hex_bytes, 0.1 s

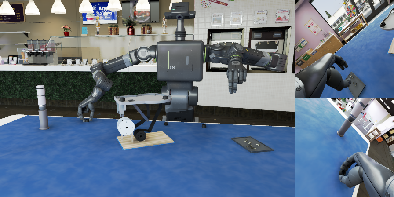R -342 366 1258, 0 100 0, -100 0 -9, 17, tips 15 28 124, 23 59 126, 6 62 126, -10 41 66, -21 39 59. L 366 166 1011, -6 96 -26, 24 26 93, 36, tips 15 -21 125, 24 -72 126, 6 -72 125, -10 -40 66, -21 -39 60. Base. Camera 381, 0 20 98, 100 1 0

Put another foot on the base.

800800800800800800DC07FF8167F480182B7FF8007E67F38008008008008008008008008008008008009E3800800800800800800800800800800800800800800800800800800
